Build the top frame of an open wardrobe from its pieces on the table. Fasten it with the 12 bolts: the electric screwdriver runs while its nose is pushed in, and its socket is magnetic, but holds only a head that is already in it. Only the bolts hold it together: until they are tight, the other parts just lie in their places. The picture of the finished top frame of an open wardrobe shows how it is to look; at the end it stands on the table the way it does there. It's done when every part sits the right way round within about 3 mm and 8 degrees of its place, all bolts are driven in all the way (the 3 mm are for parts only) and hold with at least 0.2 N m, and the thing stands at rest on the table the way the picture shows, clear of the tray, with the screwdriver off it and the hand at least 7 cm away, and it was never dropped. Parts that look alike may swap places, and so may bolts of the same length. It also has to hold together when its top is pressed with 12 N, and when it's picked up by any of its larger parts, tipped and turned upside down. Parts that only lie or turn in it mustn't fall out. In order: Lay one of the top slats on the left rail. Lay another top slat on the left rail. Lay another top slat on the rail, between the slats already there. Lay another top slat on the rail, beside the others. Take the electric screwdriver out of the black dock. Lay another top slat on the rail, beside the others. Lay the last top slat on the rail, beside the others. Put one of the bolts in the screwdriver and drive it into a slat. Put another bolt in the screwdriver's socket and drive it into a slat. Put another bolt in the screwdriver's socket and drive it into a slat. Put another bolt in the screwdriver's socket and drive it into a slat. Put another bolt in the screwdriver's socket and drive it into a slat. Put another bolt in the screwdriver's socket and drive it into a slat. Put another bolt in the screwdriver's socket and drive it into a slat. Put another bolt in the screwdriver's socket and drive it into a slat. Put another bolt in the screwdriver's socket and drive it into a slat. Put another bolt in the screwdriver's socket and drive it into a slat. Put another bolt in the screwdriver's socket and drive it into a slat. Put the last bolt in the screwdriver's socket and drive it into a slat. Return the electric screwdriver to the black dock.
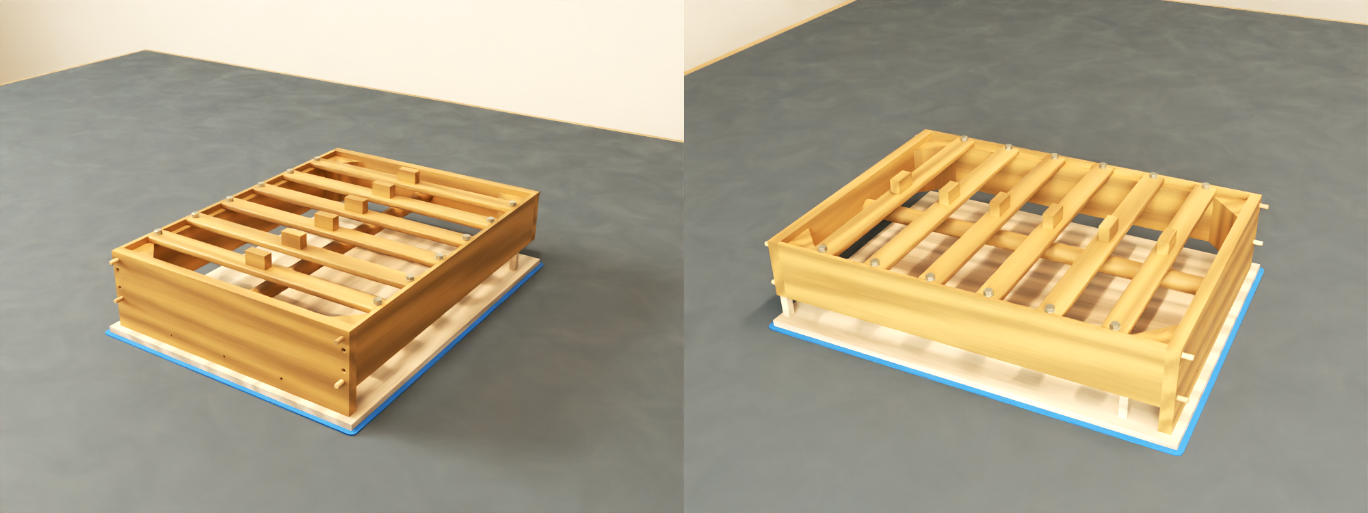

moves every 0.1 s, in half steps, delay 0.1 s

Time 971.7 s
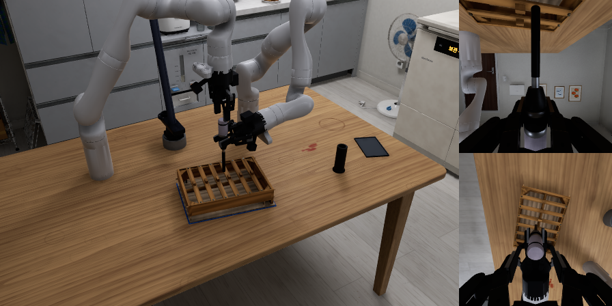C533 R490650544501600499452501588056e428576595 L489675543414517453548500412031e562587605

R417496461
R405502456e442468493
R401508456
R397508454
R396510453
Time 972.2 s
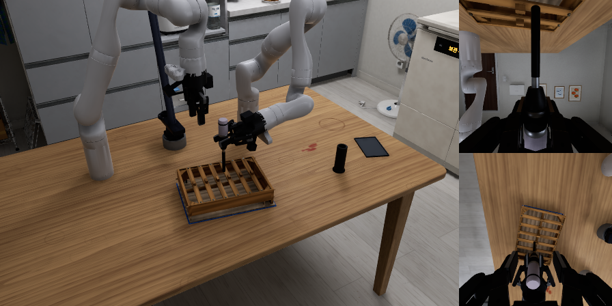C533 R467650533501600500452501588056e412567592 L489675543414517453548500412031e562587605

R397512454
R397512454
R398510453
R402510454e453488481
R405510456
